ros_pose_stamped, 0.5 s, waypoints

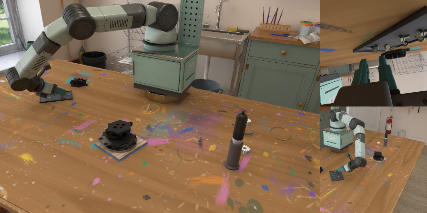R 286 -401 44, -83 4 -56, -5 -100 0, 21. Camera 1057 463 545, -80 -37 -47, -43 90 3
pose: {position: {x: 0.2857, y: -0.4012, z: 0.0442}, orientation: {x: -0.883, y: 0.021, z: 0.470, w: 0.011}}
gripper: {position: 0.0205}

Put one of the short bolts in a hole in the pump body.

pose: {position: {x: 0.2463, y: -0.4022, z: 0.0322}, orientation: {x: -0.883, y: 0.021, z: 0.470, w: 0.011}}
gripper: {position: 0.0275}
